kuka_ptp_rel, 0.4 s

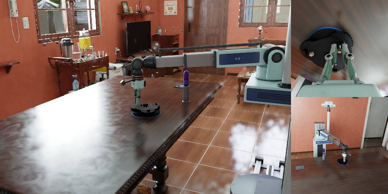R joints -21 87 140 141 2 -84 149, 749 277 68, 4 4 -100, 78 -62 0, 13. Torso joints 605. Base. Camera -27 1755 578, 42 -86 -28, -90 -43 -2

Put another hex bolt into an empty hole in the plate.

PTP_REL {A1 0.04, A2 -0.21, A3 -0.1, A4 -0.1, A5 0.00, A6 0.21, A7 -0.04}
GRIP(0.2)
